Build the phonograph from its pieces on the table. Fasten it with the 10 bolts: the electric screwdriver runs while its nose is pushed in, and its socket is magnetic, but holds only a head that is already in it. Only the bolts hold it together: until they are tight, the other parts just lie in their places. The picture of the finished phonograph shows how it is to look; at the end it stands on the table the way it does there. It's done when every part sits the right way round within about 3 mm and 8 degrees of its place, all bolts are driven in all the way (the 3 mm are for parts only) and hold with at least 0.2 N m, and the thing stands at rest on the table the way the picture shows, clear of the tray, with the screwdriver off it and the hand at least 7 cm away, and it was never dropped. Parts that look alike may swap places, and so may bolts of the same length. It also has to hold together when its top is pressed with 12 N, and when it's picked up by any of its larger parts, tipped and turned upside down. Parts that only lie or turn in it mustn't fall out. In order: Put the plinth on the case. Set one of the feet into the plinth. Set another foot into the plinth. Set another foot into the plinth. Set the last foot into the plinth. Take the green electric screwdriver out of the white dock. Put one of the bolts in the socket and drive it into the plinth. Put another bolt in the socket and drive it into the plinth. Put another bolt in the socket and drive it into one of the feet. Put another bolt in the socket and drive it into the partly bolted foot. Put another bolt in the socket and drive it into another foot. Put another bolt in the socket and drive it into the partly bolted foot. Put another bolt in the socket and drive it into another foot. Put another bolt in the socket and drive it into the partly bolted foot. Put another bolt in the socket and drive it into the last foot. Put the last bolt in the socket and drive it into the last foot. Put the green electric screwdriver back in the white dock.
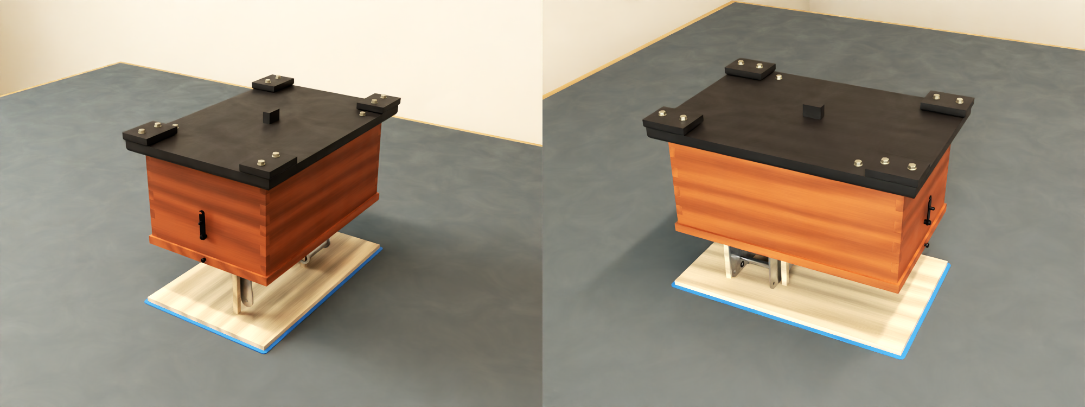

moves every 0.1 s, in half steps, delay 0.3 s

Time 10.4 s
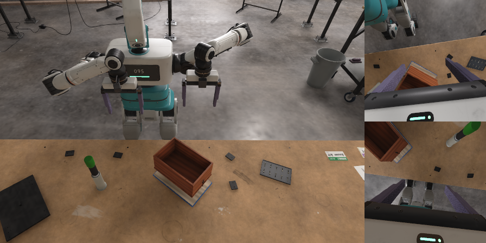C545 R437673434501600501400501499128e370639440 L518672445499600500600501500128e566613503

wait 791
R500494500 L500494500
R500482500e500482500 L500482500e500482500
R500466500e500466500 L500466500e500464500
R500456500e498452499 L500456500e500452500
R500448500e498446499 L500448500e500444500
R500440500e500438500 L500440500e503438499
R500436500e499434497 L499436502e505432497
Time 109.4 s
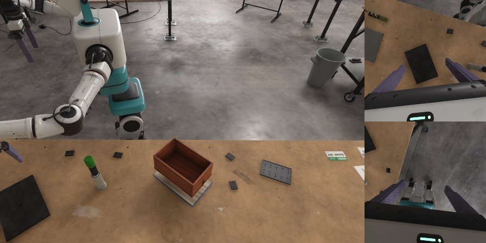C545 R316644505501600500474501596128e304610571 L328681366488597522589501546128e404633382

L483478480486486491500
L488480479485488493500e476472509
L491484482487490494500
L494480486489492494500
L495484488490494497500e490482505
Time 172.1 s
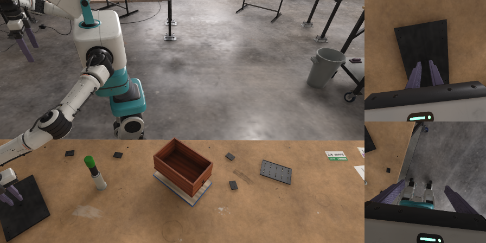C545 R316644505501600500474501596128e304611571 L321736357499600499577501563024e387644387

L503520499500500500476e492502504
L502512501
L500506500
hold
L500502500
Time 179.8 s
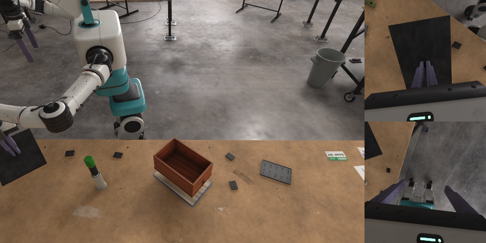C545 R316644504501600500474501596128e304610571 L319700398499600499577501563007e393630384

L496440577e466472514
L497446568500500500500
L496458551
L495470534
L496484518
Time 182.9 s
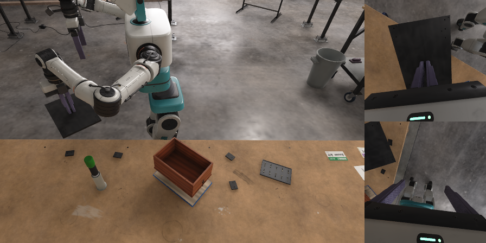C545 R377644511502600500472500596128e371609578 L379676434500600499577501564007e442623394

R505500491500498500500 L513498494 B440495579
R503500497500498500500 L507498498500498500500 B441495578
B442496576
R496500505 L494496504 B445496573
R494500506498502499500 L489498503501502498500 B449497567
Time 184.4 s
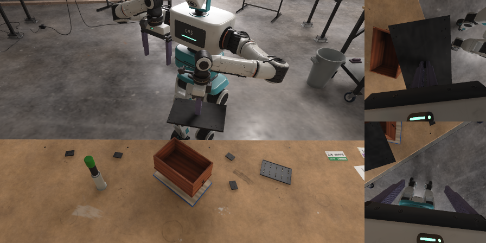C545 R469644498501600500420501560128e421609546 L516676437500600499523501597007e590622443

L495498503
hold
R498500499
hold
L500498500
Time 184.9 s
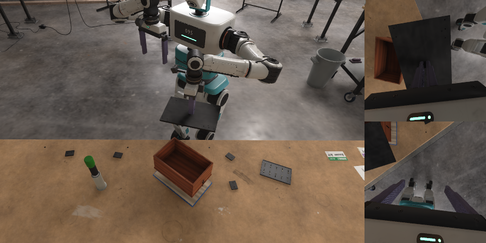C545 R465644501501600500423501564128e418610549 L510676437500600499527501596007e584621442

hold
B501500501
R503500499 L506498500 B506500508
R509500490500496500500 L518498497500496500500 B517500522
R519500479500490500500 L536500493500490500500 B529501538
R526502471500488500500 L549502491502488501500 B539502551
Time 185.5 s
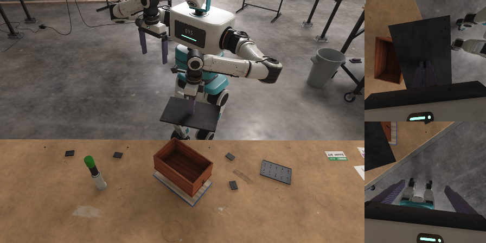C545 R465644500501600500423501564128e418610549 L510676437500600499527501596007e584621442

R528502473502488501500 L552500494502488501500 B547503561
R525500481500490500500 L546498502500490500500 B552503567
R519500487500492500500 L532498504501492498500 B554503570
R511500493 L520498504 B552503569
L508498502 B548503564
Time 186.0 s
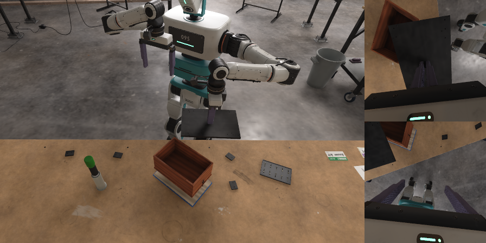C545 R473644470501600501409500541128e417609514 L533676420500600499501501600007e602623442

R499500504498502499500 L496498499500502500500 B541503555
R487500506498504499500 L480498496500506500500 B533502543
R476498509500508500500 L465498491498508499500 B522501529
R466498514500512500500 L452496485498510499500 B510500514
R463498517498512499500 L448494485498512499500
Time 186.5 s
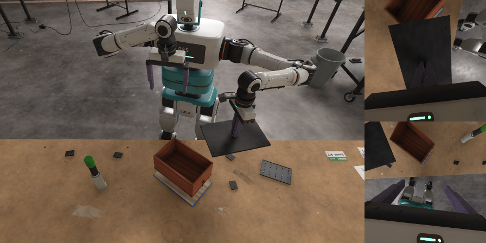C545 R485644436501600501401501517128e421609464 L555676404500600500476501597007e618623442

R467498517498510499500 L453494489498512499500
R478500510500508500500 L469496492
R489502501 L487500494500504500500
R498500499 L497500497
hold
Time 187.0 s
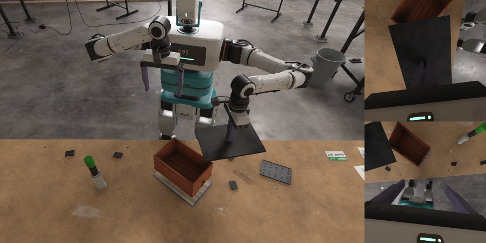C545 R479644434501600500403501523128e416610457 L547676398501600499482501598007e612622435

hold
hold
hold
hold
hold
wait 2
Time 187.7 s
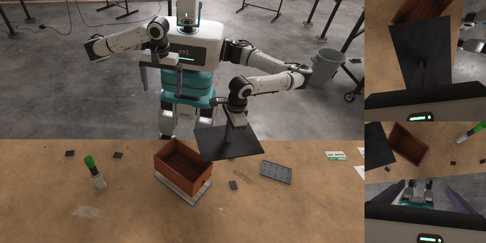C545 R479644434501600500403501524128e415610457 L546676397501600499483501598007e610622433

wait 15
L499498502501500498500
L496498507502500494500
L493498515506500487500
L487498527512500475500e448480471
L483498539515500465500e427462466
L480496542516500463500e417450469
L481496540517500466500e419452478
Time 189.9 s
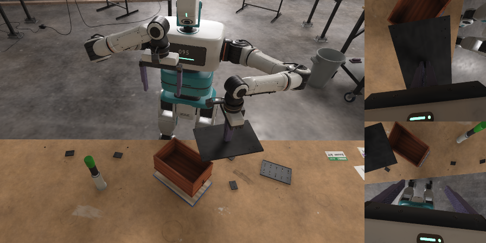C545 R479644434501600500403501524128e415610457 L545676399508600503482499598007e608621432

L486496531512500475500e435464485
L492496518507500485500
L495496509
L499500502501500498500
hold
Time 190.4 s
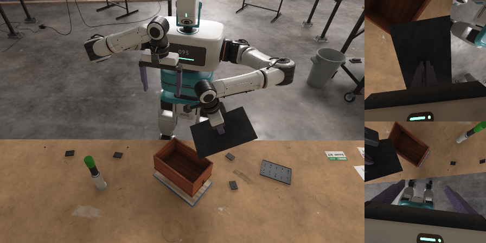C545 R478644434501600501403501524128e415610457 L540676409537592516481490598007e587611424

hold
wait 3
L499498502501500498500
hold
hold
hold
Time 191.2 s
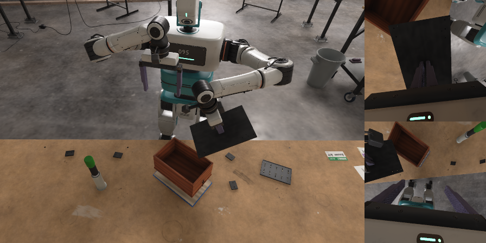C545 R479644434501600500403501524128e415610457 L540676410538591517481490598007e586610424

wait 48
R497502501 L496500499502502501500e499492502
R489506503 L489502494501508504500
R473514504e471496518 L476504488501514509500e489488501
R453524508e449488534 L459510483502524513500e479480501
R437532511e434486548 L441514475502534520500e472480502
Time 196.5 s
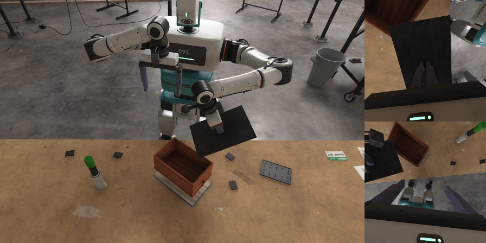C545 R478644434501600500403501524128e414610457 L540676409538591517482489598007e585610424

R426540514e428484561 L425520465502544526500
R420544514e429484570 L417522458502550528500
R416544513e433490571 L414524460502552528500
R414544512 L417526465498552527500
R413546514 L420526468496550526500
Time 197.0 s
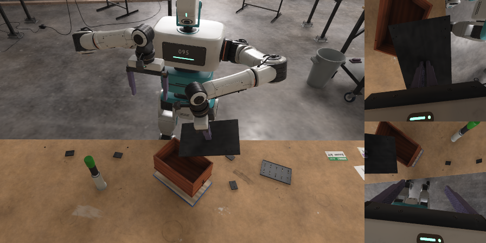C545 R463653437501600500403501524128e400608467 L525680402525596509515487598007e579607423

R413548514e449536561 L430528471495544523500
R414546512 L447534476496532518500
R415546510 L465536485498522512500
R415546510 L482536492498512506500
R416544513 L492530498
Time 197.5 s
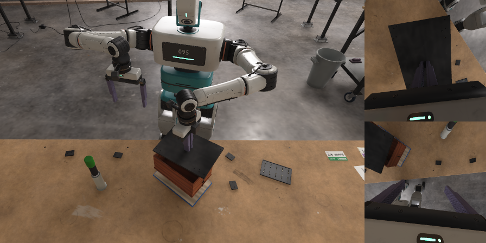C545 R439666440501600500403501524128e383612485 L504688393504600500558497581007e572614420

R424538513 L497522501
R438532509 L500510500499500502500
R458522505 L502504501
R475514505
hold
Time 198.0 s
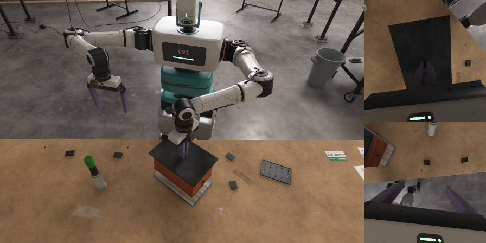C545 R418677443502600500403502524128e374622501 L500697392501600499565500576007e570620419

hold
R500500500
hold
hold
hold
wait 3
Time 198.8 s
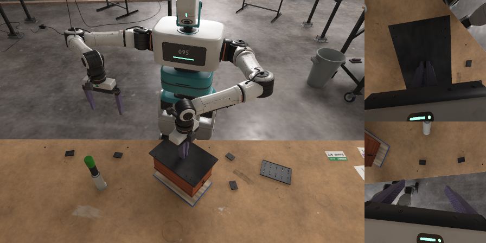C545 R413680443501600500403501524128e372624506 L500697392500600499565501576007e570620419

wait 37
L500500500
L498502499
L499506497
L499508497
L500508500
L499506502
L499506502
L500504500
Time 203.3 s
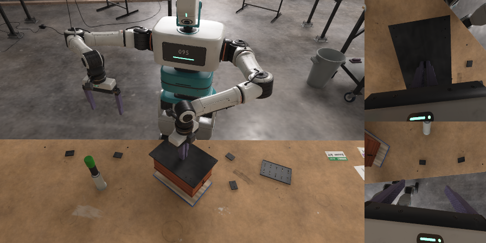C545 R413680443501600500403501524128e372624506 L500699391500600499564501576007e570621419

L500502500
L500502500
hold
hold
hold
hold
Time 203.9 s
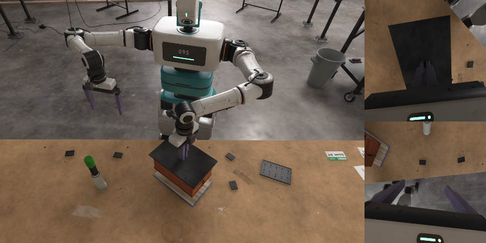C545 R413680443501600500403501524128e372624506 L500700392500600499565501576007e570622419

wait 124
R501504498500504500460 L501502498500500500517
R499512496500510500460
R499528491500522500460
R503544484500536500500e501504490
R504560480500548500500 Le500502500
